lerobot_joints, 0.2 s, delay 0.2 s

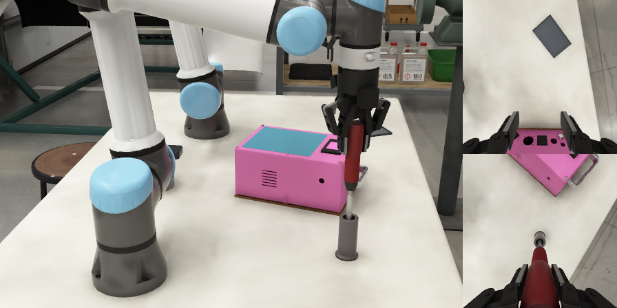R joints 0 -7 110 102 90 65, 491 -289 258, 0 0 -100, 91 42 0, 37. L joints -6 -10 109 98 90 69, 480 331 281, 0 0 -100, 97 -25 0, 60. Camera 427 -1422 690, -14 91 -38, 99 15 -2
{"right_j1.pos": -0.3, "right_j2.pos": -6.8, "right_j3.pos": 109.6, "right_j4.pos": 102.4, "right_j5.pos": 90.2, "right_j6.pos": 65.0, "right_grip.pos": 43, "left_j1.pos": -6.1, "left_j2.pos": -10.5, "left_j3.pos": 109.2, "left_j4.pos": 98.2, "left_j5.pos": 89.9, "left_j6.pos": 69.2, "left_grip.pos": 70}

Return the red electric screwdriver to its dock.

{"right_j1.pos": -0.3, "right_j2.pos": -4.6, "right_j3.pos": 115.7, "right_j4.pos": 110.8, "right_j5.pos": 90.1, "right_j6.pos": 64.9, "right_grip.pos": 32, "left_j1.pos": -6.1, "left_j2.pos": -10.5, "left_j3.pos": 109.2, "left_j4.pos": 98.2, "left_j5.pos": 89.9, "left_j6.pos": 69.2, "left_grip.pos": 70}
